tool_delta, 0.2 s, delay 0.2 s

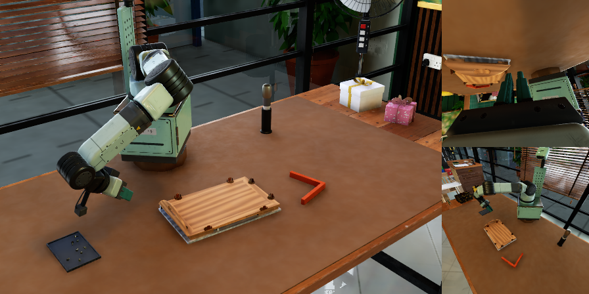R -287 761 1229, 36 70 61, -86 0 51, 11. Camera 875, -1 45 89, 100 2 0

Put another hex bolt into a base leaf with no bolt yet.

R533549476525489522500
